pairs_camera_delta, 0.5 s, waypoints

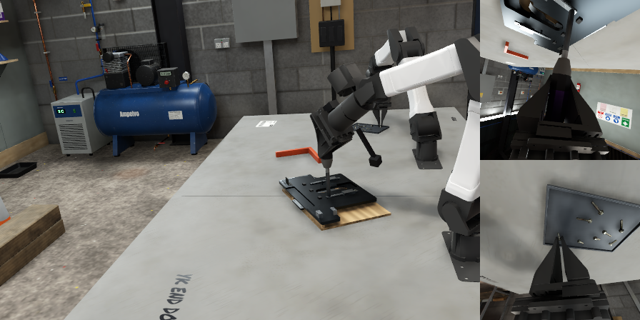R 569 -145 1880, 16 88 45, -93 -1 36, 6. L 223 -18 1207, -42 43 80, -79 27 -56, 30. Camera 540, -10 -94 -32

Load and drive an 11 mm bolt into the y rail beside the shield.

R: position x=-5 y=-6 z=-6 rotation rx=+1.2 ry=+14.6 rz=+5.1 grip=-3 | L: position x=+0 y=-1 z=-1 rotation rx=-0.2 ry=+0.6 rz=+0.3 grip=-10
